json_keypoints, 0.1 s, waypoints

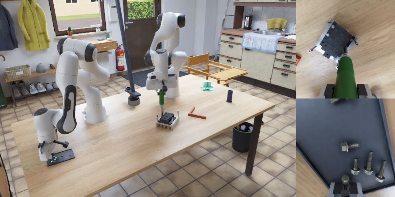R 331 -745 19, 0 -1 -100, 86 -51 0, 10. L 407 -17 237, 2 -1 -100, -42 -91 0, 30. Camera 1548 -870 845, -76 50 -41, 56 83 -3
{"right": {"points": [331.3, -744.3, 139.2, 318.0, -737.8, 19.2, 343.6, -753.0, 19.2]}, "left": {"points": [405.4, -15.7, 356.5, 396.8, -39.9, 236.6, 417.9, 5.9, 236.5]}}

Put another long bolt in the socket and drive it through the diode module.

{"right": {"points": [330.5, -745.2, 138.2, 318.4, -738.4, 18.1, 343.8, -753.0, 18.3]}, "left": {"points": [404.7, -14.7, 351.2, 402.9, -25.4, 231.2, 411.3, -7.0, 231.2]}}
